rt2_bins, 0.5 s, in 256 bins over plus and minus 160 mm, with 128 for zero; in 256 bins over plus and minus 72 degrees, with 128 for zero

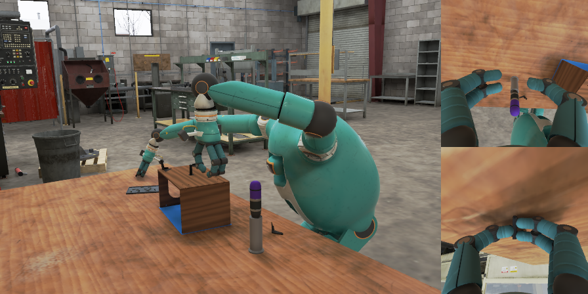R 684 -605 767, 46 -4 -89, 10 99 0, 3, tips 0 -10 127, 12 11 129, -12 10 129. L 490 420 1031, 0 -1 -100, 34 -94 0, 37, tips 0 28 130, 12 -27 131, -12 -27 131. Base. Camera 658 1444 1319, -19 -96 -20, -98 20 -3

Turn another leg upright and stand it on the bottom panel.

0 126 128 148 128 128 128 255 128 130 127 128 126 128 128 127 127 128 128 128 128 128 128 179 128 128 128 128 128 128 128 128 128 128 128 128
